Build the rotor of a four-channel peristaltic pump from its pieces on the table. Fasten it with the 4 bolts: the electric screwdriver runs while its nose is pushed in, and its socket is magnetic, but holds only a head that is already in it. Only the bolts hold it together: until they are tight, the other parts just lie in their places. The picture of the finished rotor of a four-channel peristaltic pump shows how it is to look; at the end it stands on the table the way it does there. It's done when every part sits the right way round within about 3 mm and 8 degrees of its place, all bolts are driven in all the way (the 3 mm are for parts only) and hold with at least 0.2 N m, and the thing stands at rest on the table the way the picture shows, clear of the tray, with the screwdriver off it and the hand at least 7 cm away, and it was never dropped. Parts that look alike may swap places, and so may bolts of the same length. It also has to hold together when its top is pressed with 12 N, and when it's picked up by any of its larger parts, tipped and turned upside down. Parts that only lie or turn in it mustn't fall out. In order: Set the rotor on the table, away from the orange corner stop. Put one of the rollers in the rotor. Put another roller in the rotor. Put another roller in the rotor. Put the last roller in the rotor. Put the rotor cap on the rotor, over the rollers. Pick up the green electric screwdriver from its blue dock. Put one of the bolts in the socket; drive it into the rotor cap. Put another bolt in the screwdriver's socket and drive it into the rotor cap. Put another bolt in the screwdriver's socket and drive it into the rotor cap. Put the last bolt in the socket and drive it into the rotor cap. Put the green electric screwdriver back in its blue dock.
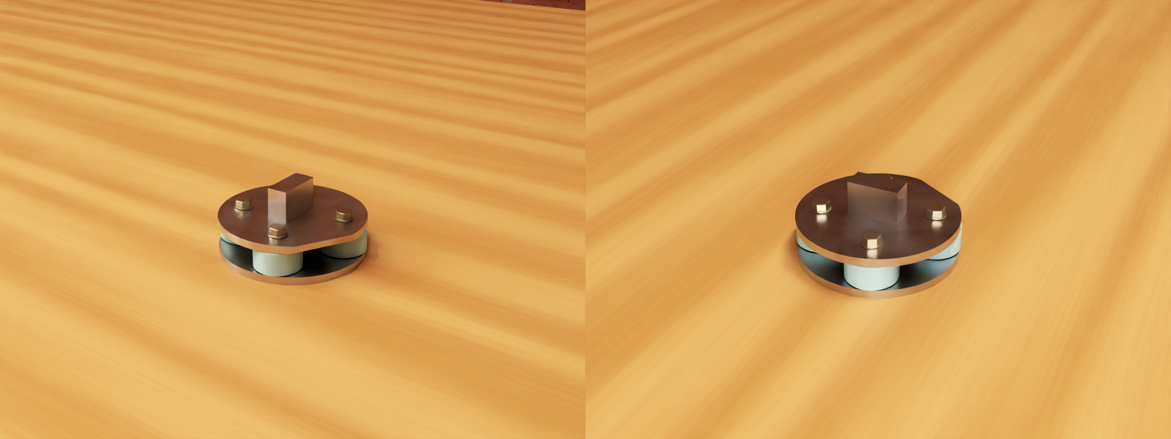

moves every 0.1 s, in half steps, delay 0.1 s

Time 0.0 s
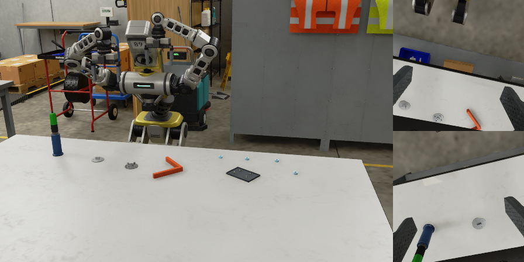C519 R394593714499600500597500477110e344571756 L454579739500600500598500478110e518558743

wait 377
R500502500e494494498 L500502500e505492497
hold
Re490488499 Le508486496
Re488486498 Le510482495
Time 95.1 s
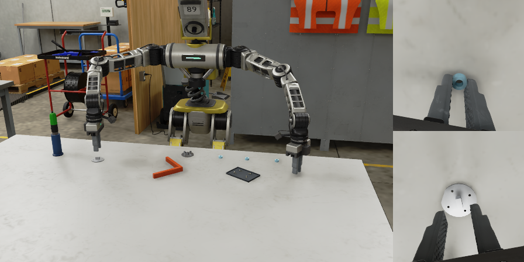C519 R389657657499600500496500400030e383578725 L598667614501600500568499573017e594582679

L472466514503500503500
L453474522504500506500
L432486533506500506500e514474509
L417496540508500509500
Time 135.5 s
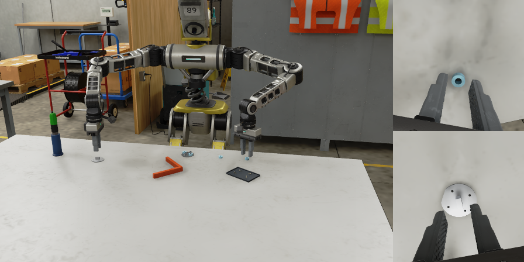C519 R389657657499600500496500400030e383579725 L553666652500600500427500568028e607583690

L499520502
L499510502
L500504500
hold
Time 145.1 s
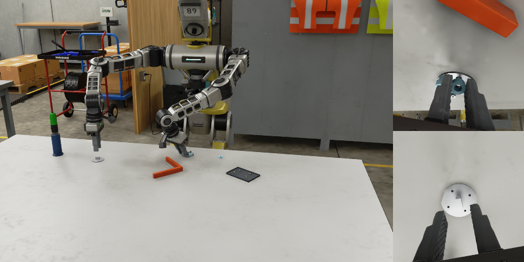C519 R389657657499600500496500400030e383579725 L484666665534587534428501569017e527595675

L502502501485500514500
L503500499479500520500
L502500501477500524500
L500500500477500524500
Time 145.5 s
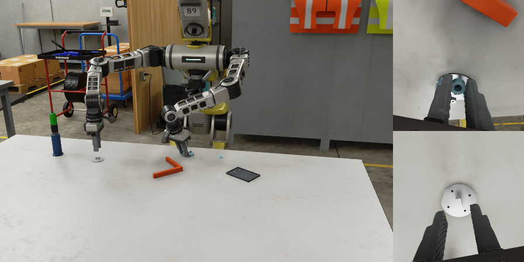C519 R389657657500600500496500400030e383579725 L484666665522595521428501570017e540593670

L500500500478500522500
L501502503478500522500
L501502503479500520500
L501504503484500518500
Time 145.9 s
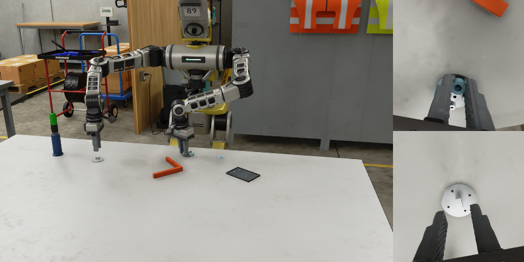C519 R389657657500600500496500400030e383579725 L484666665505600504428501570017e551591669

L500506500490500511500
L499508502496500505500
L499506502
L500504500
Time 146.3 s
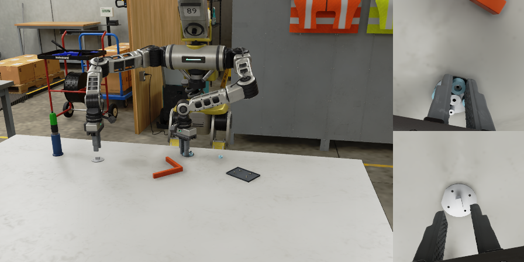C519 R389657657499600500496500400030e383579725 L484667665500600500428500570017e554592669

hold
L500502500
hold
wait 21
L500500500498500499514
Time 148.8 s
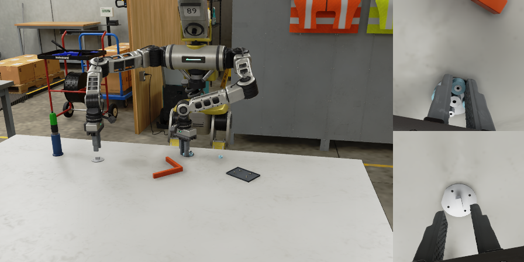C519 R389657657499600500496500400030e383579725 L484668665500600500428500570017e554592669

L500500500498500499508
L500500500500500500500
hold
L500498500
L500494500
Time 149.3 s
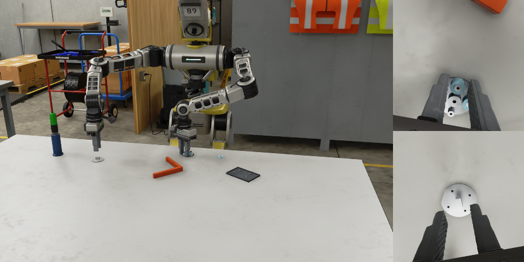C519 R389657657499600500496500400030e383579725 L484668665500600499428500570025e554592669

L500488500
L500478500
L504468499500500500504
L518466497
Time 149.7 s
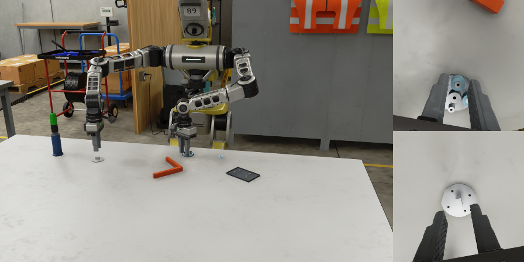C519 R389657657499600500496500400030e383579725 L484665665500600499428500570025e554591668

L533468494
L553478492
L568490491500498500500
L580500488
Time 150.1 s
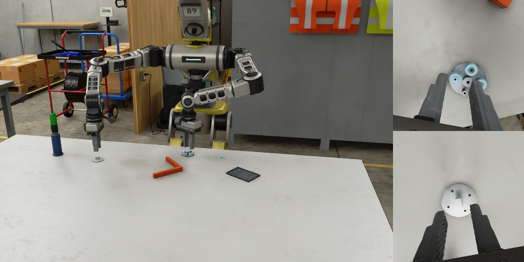C519 R389657657500600500496500400030e383579725 L493658664500600499428500569029e566586668

L586504488500498500503e577484517
L588504487
L587502486
L577504489
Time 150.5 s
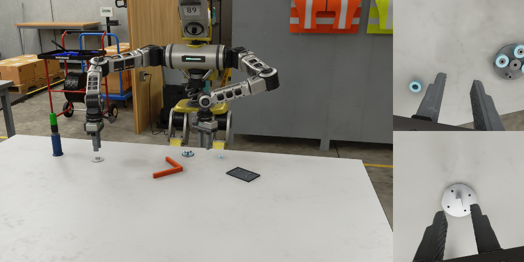C519 R389657657500600500496500400030e383578725 L512659661499600499427501568032e583583673

L566502492
L546502494
L529502495501498498505
L513500498
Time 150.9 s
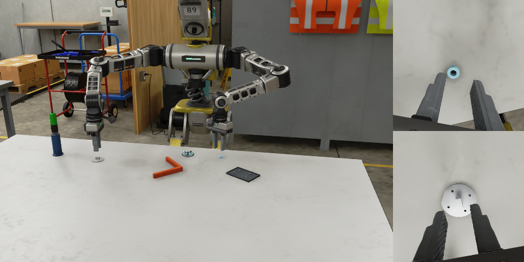C519 R389657657499600500496500400030e383578725 L524659660500600499427500568032e592582677

L504500499500500500497
hold
hold
hold
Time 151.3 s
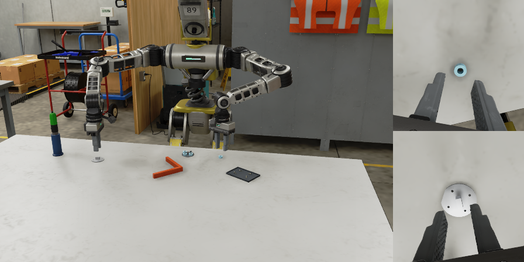C519 R389657657499600500496500400030e383578725 L526659659500600499427501568034e592582678

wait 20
L500502500500500500503
L500508500
L499516502500500500494
L499526502
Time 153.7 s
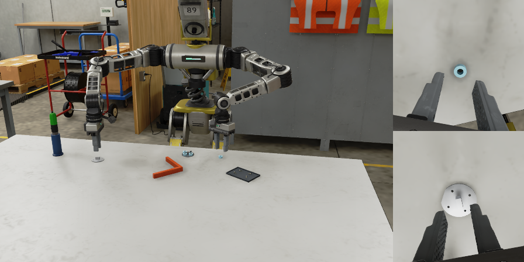C519 R389657657499600500496500400030e383578725 L526660659500600499427501568037e592583678

L500532500
L500532500
L499526502
L500516500
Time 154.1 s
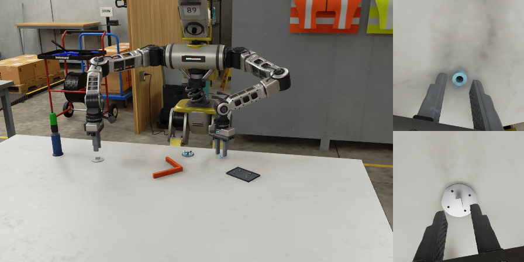C519 R389657657499600500496500400030e383578725 L525667660500600499427501568030e591586678

L500508500500500500503
L500504500
L500502500500500500495
L500500500
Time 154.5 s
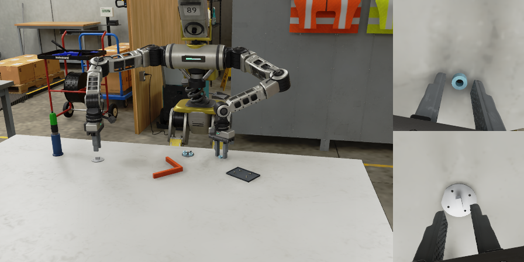C519 R389657657499600500496500400030e383578725 L525669660500600499427501568031e590587678

hold
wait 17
L500500500500500500472
hold
hold
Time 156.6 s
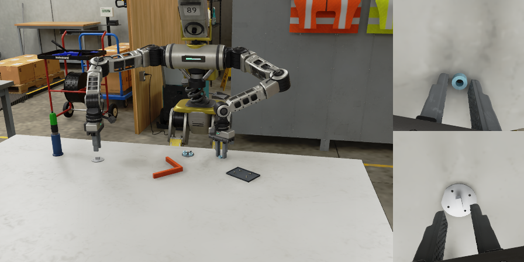C519 R389657657499600500496500400030e383578725 L525669660500600499427501568017e590587678

hold
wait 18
L500496500
L500490500
L497482501
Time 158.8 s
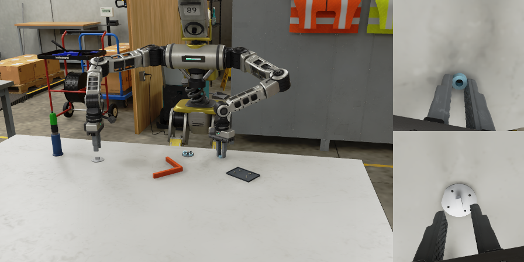C519 R389657657499600500496500400030e383578725 L525668660500600499427501568017e591586678

L494472504499500502500
L485468508494500504500
L468470515490500511500
L449480521484500516500e495498496
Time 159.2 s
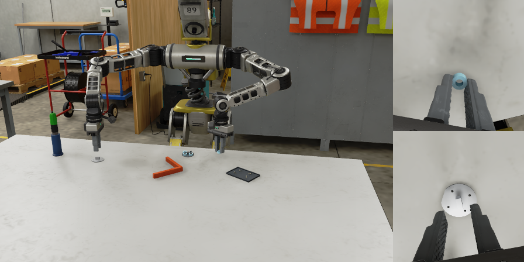C519 R389657657499600500496500400030e383578725 L522661661495600495427500568017e592584678

L432492528477502520500
L420498533473502525500
L419500536474502527500
L424500534474502527500
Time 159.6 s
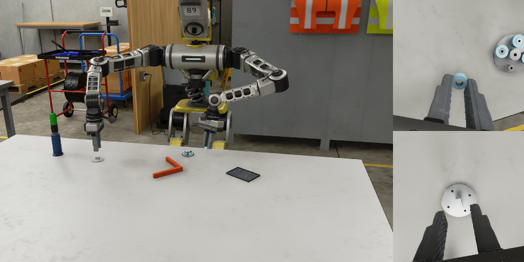C519 R389657657499600500496500400030e383579725 L506660668479595477428500569017e587589676

L431500530477502524500e468538496
L446500524482500517500
L465500518488500511500
L482500509494500506500
